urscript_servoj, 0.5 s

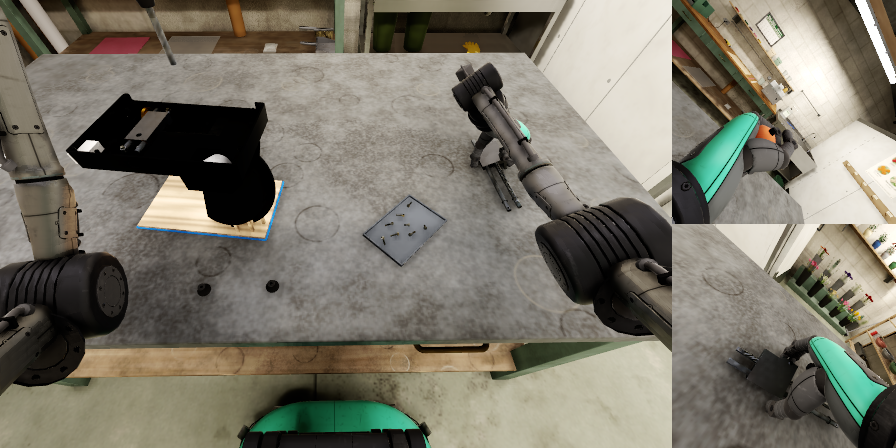R joints 67 16 -30 47 -9 -98 92, 663 -374 18, 1 -9 -100, 4 -100 9, 64, tips 15 6 124, 23 87 126, 7 84 125, -10 40 66, -21 39 59. L joints 56 14 5 98 46 -52 70, 689 204 444, 50 -86 8, -86 -51 -6, 0, tips 37 -65 102, 19 -36 71, 5 -35 70, -9 -31 65, -22 -31 60. Torso joints 187. Base. Camera 165 -1 462, 59 -1 -81, -1 -100 0
servoj([1.1631, 0.2823, -0.5189, 0.8119, -0.1594, -1.7080, 1.6031]) # right
rq_move(84) # right
set_thumb([0.015, 0.006, 0.124]) # right
set_index([0.023, 0.087, 0.126]) # right
set_middle([0.007, 0.084, 0.125]) # right
set_ring([-0.010, 0.040, 0.066]) # right
set_little([-0.021, 0.039, 0.059]) # right
servoj([0.9776, 0.2513, 0.0813, 1.7107, 0.8054, -0.9122, 1.2251]) # left
rq_move(255) # left
set_thumb([0.037, -0.065, 0.102]) # left
set_index([0.019, -0.036, 0.071]) # left
set_middle([0.005, -0.035, 0.070]) # left
set_ring([-0.009, -0.031, 0.065]) # left
set_little([-0.022, -0.031, 0.060]) # left
set_torso([0.187])
set_base([0.000, 0.000, 0.0000])

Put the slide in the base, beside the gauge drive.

servoj([1.1620, 0.2825, -0.5210, 0.8099, -0.1617, -1.7068, 1.6040]) # right
rq_move(119) # right
set_thumb([0.015, 0.014, 0.124]) # right
set_index([0.024, 0.080, 0.126]) # right
set_middle([0.007, 0.082, 0.125]) # right
set_little([-0.021, 0.039, 0.060]) # right
servoj([0.9817, 0.2539, 0.0790, 1.7105, 0.8030, -0.9184, 1.2267]) # left
set_thumb([0.034, -0.071, 0.099]) # left
set_index([0.021, -0.044, 0.055]) # left
set_middle([0.006, -0.045, 0.055]) # left
set_ring([-0.009, -0.042, 0.054]) # left
set_little([-0.023, -0.041, 0.048]) # left
set_base([0.000, 0.000, -0.0002])
